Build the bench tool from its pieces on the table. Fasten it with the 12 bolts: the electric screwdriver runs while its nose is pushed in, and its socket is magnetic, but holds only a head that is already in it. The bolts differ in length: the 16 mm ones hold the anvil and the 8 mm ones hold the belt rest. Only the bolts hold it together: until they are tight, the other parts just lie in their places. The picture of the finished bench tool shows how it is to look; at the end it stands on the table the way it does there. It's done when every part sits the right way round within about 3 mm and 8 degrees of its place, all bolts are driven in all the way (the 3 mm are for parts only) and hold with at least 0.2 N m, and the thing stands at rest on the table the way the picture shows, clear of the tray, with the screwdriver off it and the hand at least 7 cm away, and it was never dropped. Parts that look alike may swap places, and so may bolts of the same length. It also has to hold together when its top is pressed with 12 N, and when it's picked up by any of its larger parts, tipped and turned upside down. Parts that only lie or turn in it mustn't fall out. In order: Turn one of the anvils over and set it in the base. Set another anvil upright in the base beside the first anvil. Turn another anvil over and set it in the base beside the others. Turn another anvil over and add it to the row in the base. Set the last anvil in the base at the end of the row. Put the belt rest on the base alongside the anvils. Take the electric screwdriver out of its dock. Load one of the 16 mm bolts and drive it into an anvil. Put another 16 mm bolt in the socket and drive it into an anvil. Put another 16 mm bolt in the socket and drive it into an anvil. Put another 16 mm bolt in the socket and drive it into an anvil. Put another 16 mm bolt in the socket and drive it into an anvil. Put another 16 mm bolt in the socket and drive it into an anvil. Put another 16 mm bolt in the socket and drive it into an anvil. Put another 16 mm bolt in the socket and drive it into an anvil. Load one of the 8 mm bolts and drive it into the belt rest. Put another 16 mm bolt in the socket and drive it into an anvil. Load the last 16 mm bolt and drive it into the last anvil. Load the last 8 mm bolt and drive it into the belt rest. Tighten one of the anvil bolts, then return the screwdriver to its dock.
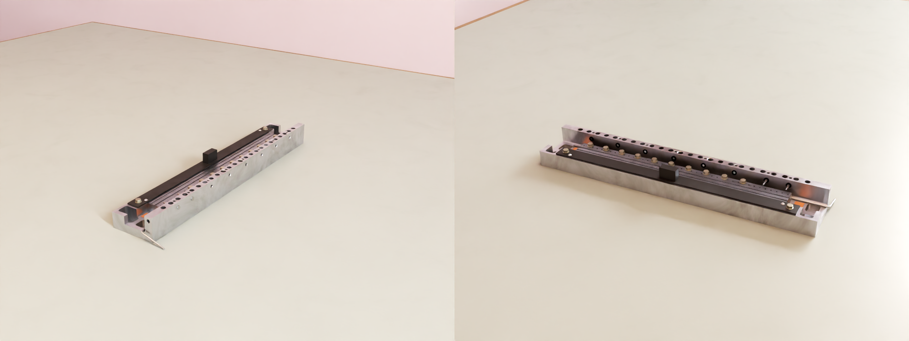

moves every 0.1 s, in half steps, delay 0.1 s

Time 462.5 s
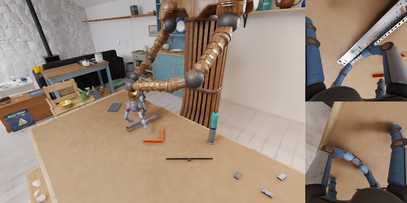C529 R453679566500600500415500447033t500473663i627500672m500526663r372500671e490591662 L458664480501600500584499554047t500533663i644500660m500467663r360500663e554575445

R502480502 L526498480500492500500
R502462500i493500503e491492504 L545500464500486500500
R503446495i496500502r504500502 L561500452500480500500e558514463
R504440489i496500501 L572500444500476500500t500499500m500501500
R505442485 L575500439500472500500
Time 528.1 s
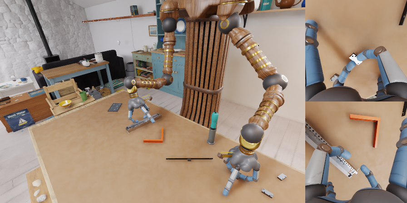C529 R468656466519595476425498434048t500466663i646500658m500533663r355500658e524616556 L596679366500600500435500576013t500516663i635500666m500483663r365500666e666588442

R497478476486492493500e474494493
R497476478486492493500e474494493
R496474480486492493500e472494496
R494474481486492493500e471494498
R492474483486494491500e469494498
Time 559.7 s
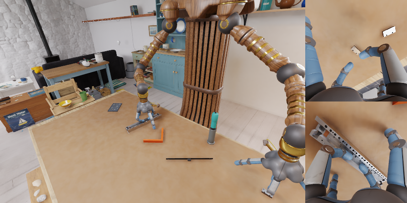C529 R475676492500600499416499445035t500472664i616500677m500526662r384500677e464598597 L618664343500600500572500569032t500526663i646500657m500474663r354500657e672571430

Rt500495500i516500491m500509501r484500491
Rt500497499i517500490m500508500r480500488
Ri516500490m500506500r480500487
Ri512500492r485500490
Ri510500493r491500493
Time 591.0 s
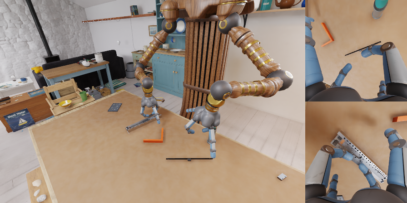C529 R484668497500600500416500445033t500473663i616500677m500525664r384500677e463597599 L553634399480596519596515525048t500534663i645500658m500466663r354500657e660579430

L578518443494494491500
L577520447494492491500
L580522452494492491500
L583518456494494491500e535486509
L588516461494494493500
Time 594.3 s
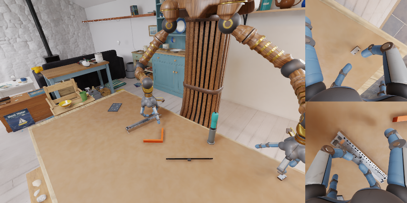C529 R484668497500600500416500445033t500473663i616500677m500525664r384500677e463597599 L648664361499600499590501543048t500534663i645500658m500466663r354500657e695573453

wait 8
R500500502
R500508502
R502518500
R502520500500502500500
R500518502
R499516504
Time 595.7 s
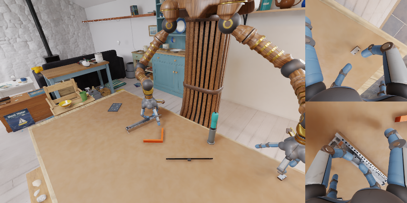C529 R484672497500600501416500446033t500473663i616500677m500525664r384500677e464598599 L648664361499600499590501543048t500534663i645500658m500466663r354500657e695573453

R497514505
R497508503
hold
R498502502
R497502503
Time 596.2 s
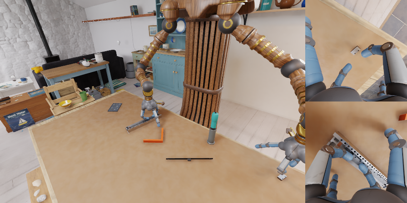C529 R484675497500600501416500446033t500473663i616500677m500525664r384500677e465599599 L648664361499600499590501543048t500534663i645500658m500466663r354500657e695573453

R497502503
R498502502
R498502502
hold
hold
hold
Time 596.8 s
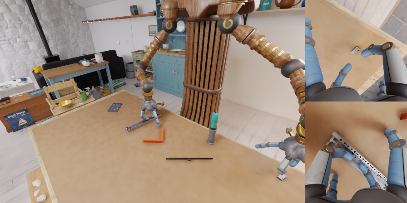C529 R483676497500600500416500446033t500473663i616500677m500525664r384500677e465599599 L648664361499600499590501543048t500534663i645500658m500466663r354500657e695573453

Rm499484489
hold
Rt500505497m500492495
Rt500499500m500500501
Rm500501500
Rt500498500m500502500
Rt500498500m500504500
Rt500496500m500504500
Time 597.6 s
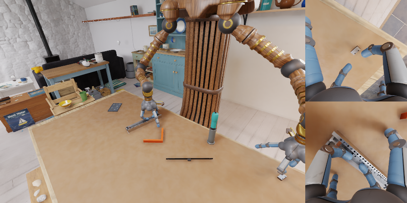C529 R483676497500600500416500446035t500471664i616500677m500526664r384500677e465599599 L648664361499600499590501543048t500534663i645500658m500466663r354500657e695573453

Rt500495500i514500493m500507500r486500493
Rt500497499i521500489r479500489
Ri520500488m500504499r480500488
Ri514500490r487500490
Ri509500492r495500496
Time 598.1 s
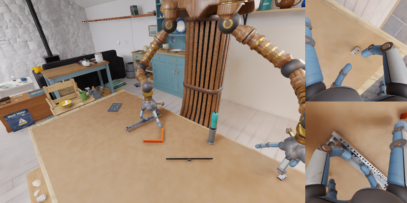C529 R483676497500600500416500446047t500467663i636500666m500533663r364500666e465599599 L648664361499600499590501543048t500534663i645500658m500466663r354500657e695573453

Ri511500491r494500495
R501494504
R501484504i506500495r495500496
R498468502i504500497r495500496
R498456502t500499500i502500498r495500496
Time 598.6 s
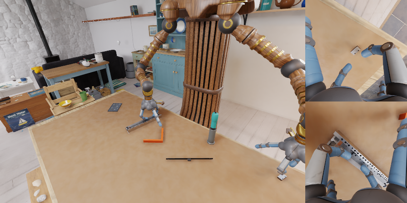C529 R483673497500600500416500446047t500467663i645500659m500534663r360500663e465598600 L648664361499600499590501543048t500534663i645500658m500466663r354500657e695573453

R500456502i501500499r495500495
R502464502e487490488
R502478502i502500498r496500496 Le500494492
Rr497500497
Rr497500497
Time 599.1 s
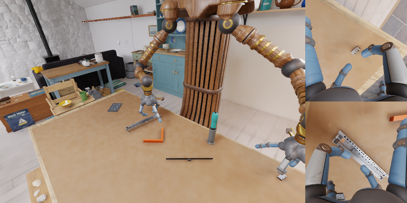C529 R483664497500600500416500446048t500466663i644500659m500534663r358500661e462596599 L648664361499600499590501543048t500534663i645500658m500466663r354500657e695572453

hold
Rr497500497
Rr497500497
Rr497500497
Rr494500494
R500498502
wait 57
L499502504
L500520502500502500500
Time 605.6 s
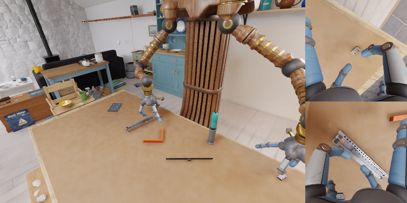C529 R483664497500600500416500446048t500466663i644500659m500534663r360500663e462596599 L648664361499600499590501543048t500534663i645500658m500466663r354500657e695572453

L500536502
L498542502
L498542502
L497536503500502498500
L497530503
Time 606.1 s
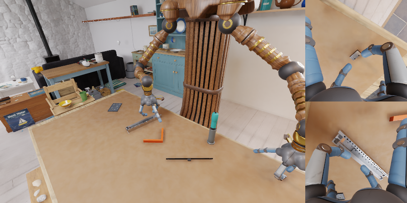C529 R483664497500600500416500446048t500466663i644500659m500534663r360500663e462596599 L648674361499600500591501542048t500534663i645500658m500466663r354500657e692576452

L498522502
L500514502
L500506502
hold
hold
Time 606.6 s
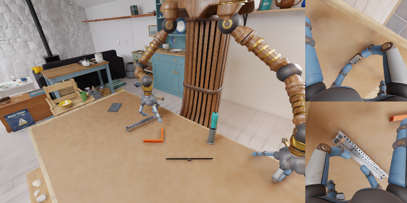C529 R483664497500600500416500446048t500466663i644500659m500534663r360500663e462596599 L647679361500600500591500541048t500534663i645500658m500466663r354500657e689578452

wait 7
Lt500496500m500504500
Lt500495500
Lm500505500
Lm500505500
Lt500496500m500505500
Lt500494500m500502500
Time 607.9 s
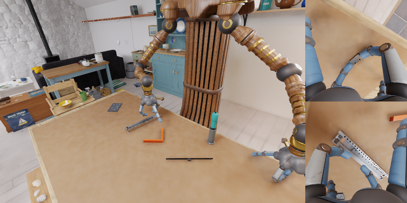C529 R483664497500600500416500446048t500466663i644500659m500534663r360500663e462596599 L647679361500600500591500541038t500529663i645500658m500471663r354500657e689578452

Lt500498500m500500499
Lt500498497i499500501m500506496r502500502
Lt500498497i495500504m500507496r505500505
Li494500505r507500506
Li494500505
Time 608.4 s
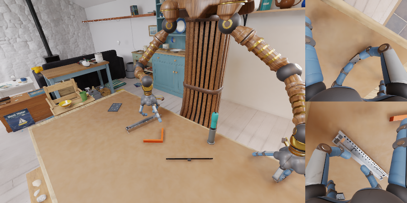C529 R483664497500600500416500446048t500466663i644500659m500534663r360500663e462596599 L647679361500600500591500541033t500527662i644500659m500474662r356500659e689578452

Lt500497499i495500504
Lt500496498i494500505m500507497r504500503
Li493500505r506500504
Lt500495498i493500505m500509496r506500504
Lt500494497m500509495r506500504
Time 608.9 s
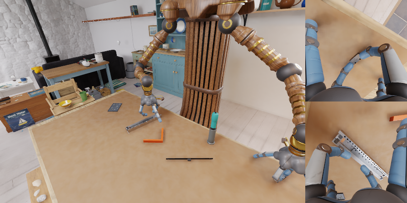C529 R483664497500600500416500446048t500466663i644500659m500534663r360500663e462596599 L647679361500600500591500541033t500527662i635500666m500474663r364500666e689578452

Li495500503m500510494r507500504
Lt500493496i495500503m500511494r507500504
Li494500504m500512493r507500504
Lt500492495i493500504r507500504
Lm500513492r507500504
Lt500491494i493500504m500514491r508500504
Lt500490494i492500505m500515491r508500505
hold
Li492500505m500516490r508500504
Li492500505r508500505
Lr509500505
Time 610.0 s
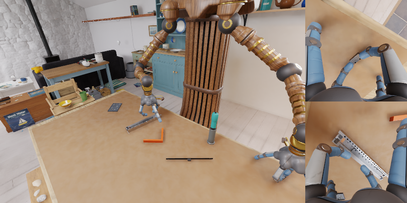C529 R483664497500600500416500446048t500466663i644500659m500534663r360500663e462596599 L647679361500600500591500541033t500526663i629500670m500474663r372500671e689578452

Lt500490493
Li493500504
Li494500504
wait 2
Li496500502
Li497500502
hold
Li495500503r509500505
Li497500502
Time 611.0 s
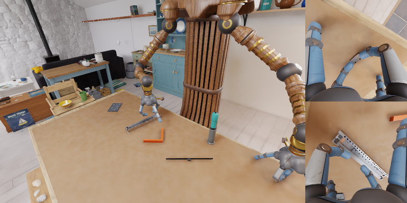C529 R483664497500600500416500446048t500466663i644500659m500534663r360500663e462596599 L647679361500600500591500541033t500527663i630500670m500474663r373500671e689578452

hold
Li496500502
Li497500502
hold
L499502504500500502500i495500503
Li497500502
hold
Li496500502
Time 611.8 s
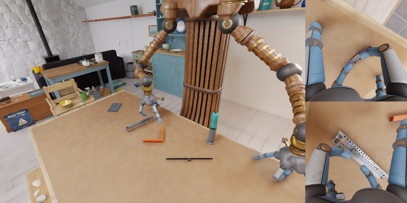C529 R483664497500600500416500446048t500466663i644500659m500534663r360500663e462596599 L647679361500600499591501541033t500527663i630500670m500474663r374500672e689578452

R495498505 L499498506i497500502
R481494518500498502500 L496478509i496500502
R468490533500494500500 L492456510i495500503e514482497
R457486548500492500500 L486430513m500515490r505500502
R445482559500492500500 L473424518i496500502r503500501
R436482565500492500500 L446442524r503500501
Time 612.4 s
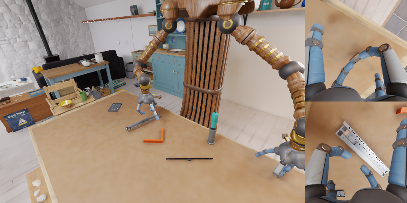C529 R478663502499600500417500444048t500466663i644500659m500534663r360500663e460594606 L646672362500600499591501542033t500527663i626500673m500474663r381500676e693575453

R430482566500492498500e477462566 L419466523502498500500i497500501
R431480568500492498500 L405486522i497500501
R431476570500492500500 L400496521500498500500i497500501e463512471
R433474569502490500500 L399498525i496500502
R433476569502490500500 L401496527500498502500i496500502
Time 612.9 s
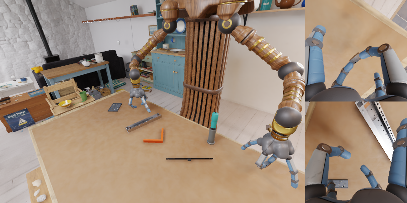C529 R458657521499600499423499436048t500466663i644500659m500534663r360500663e455584626 L624662368500600499590500543033t500526663i620500675m500474663r384500677e689576449

R433478569500492500500 L402496529
R431478570500492500500e492456557 L401498527500498500500
R431476568500490500500 L399500525e445514465
R432476566500490500500 L399500524
R439480560500492500500 L401500523500498502500
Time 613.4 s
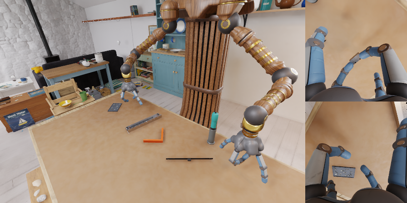C529 R441652538499600500428499430048t500466663i644500659m500534663r360500663e453572643 L600662374500600500590500544033t500526663i616500677m500474663r385500677e676581442

R446484554502494500500 L403500525
R457486546502496500500 L405498524
R465486538500496500500 L405496524500498500500e434504469
R475490528500496500500 L405496524
R484494520 L405496522m500515491
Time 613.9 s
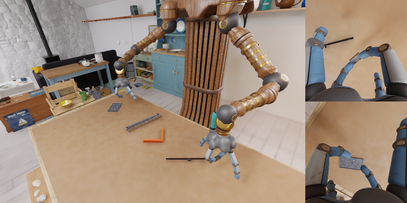C529 R425646553500600500434500425048t500466663i644500659m500534663r360500663e454564653 L570662381500600500589500546033t500526663i616500677m500474663r385500677e659584434

R494496511 L406498528498498502500
L412498537
L424500555e445510493
L436502573500498500500
L448502585
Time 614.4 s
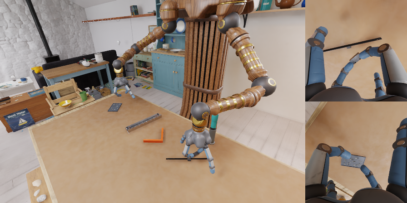C529 R423646555500600500434500425048t500466663i644500659m500534663r360500663e454563654 L545662390500600500588500547033t500526663i616500677m500474664r385500677e642587430

L457502589498498502500
L462502590e477524517
L460504590
L460504592502498500500
L460504592m500515490
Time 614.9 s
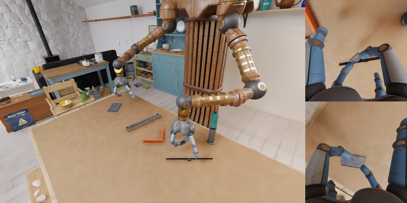C529 R423646555500600500434500425048t500466663i644500659m500534663r360500663e454563654 L531663414499600499587501549033t500526663i616500677m500474664r385500677e635593435

L460504592e461520518
L461502596
L461504596500498500500
L461506596e456522526
R502498500 L462504592500498502500
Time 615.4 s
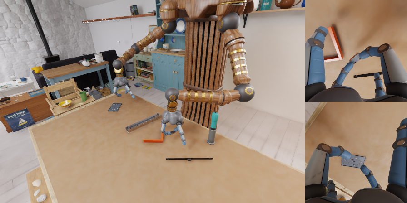C529 R423646555500600500434500425048t500466663i644500659m500534663r360500663e454563654 L520664440500600500586500551033t500526663i616500677m500474664r385500677e624600441

L462502592
L462502592500498502500e449516527
L463502594
L460504592500498500500
L460504592
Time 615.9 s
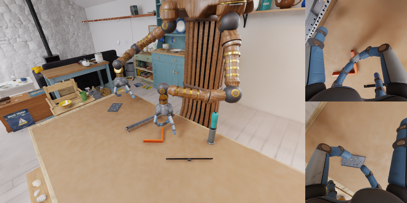C529 R423646555500600500434500425048t500466663i644500659m500534663r360500663e454563654 L508665465499600500585501552032t500526663i616500677m500474664r385500677e612605449

L460502592500498502500e441508529
L462502592
L466500583
L471500574
L478500560502498502500
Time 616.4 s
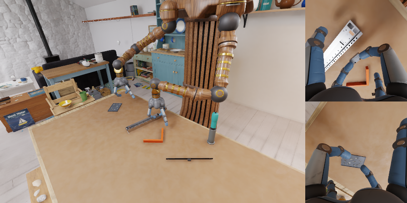C529 R423646555500600500434500425048t500466663i644500659m500534663r360500663e454563654 L497666490500600500584500554032t500526663i616500677m500474664r385500677e596608458

L483500546e468498513
L487500533
L490500522
L497498513
hold
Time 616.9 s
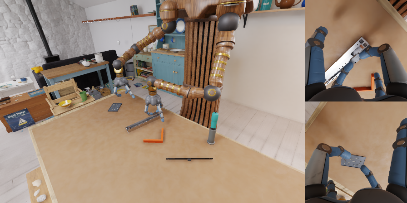C529 R423646555500600500434500425048t500466663i644500659m500534663r360500663e454563654 L492667502500600500584500554032t500526663i616500677m500474664r385500677e588608462

hold
hold
hold
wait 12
Lm499516490
hold
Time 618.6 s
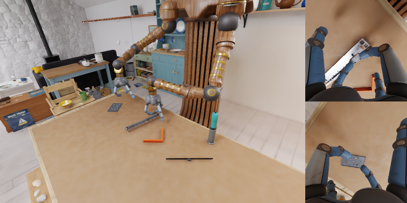C529 R423646555500600500434500425048t500466663i644500659m500534663r360500663e454563654 L491667503500600501584500554032t500526663i616500677m500474664r385500677e588608462

L504502499498500500500
L506516501
L509526502
L506524501
L504520499
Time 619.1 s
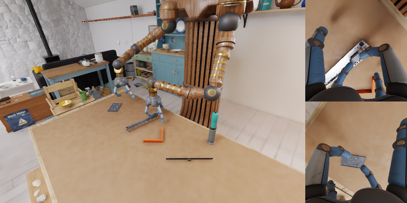C529 R423646555500600500434500425048t500466663i644500659m500534663r360500663e454563654 L492671503500600500584500554032t500526663i616500677m500474664r385500677e589609463

L504518499
L502514500
L502508502
L500504502
hold
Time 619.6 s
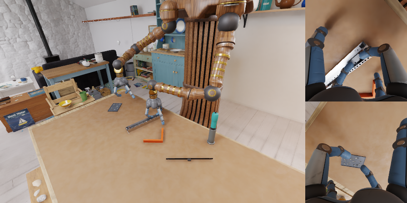C529 R423646555500600500434500425048t500466663i644500659m500534663r360500663e454563654 L492675503500600500584500554032t500526663i616500677m500474664r385500677e590610465

L498500500500498500500
L498502502
L500504502500500500500
L500502502
hold
